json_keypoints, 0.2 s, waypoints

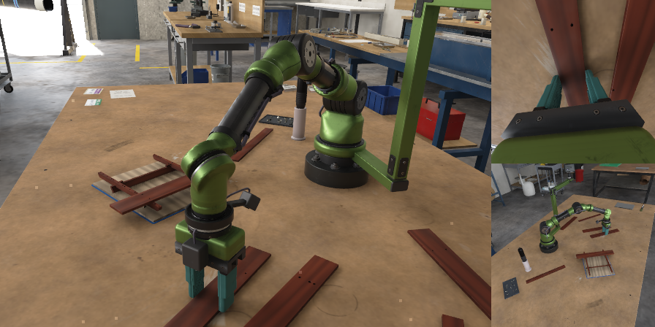R 400 407 16, 0 0 -100, -71 70 0, 47. Camera 472 911 459, -22 -89 -40, -97 23 2
{"arm": {"points": [400.9, 407.9, 136.0, 424.3, 384.0, 16.0, 376.6, 430.9, 16.0]}}

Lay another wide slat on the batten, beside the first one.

{"arm": {"points": [404.1, 398.4, 169.4, 424.3, 377.5, 49.4, 382.9, 418.1, 49.4]}}
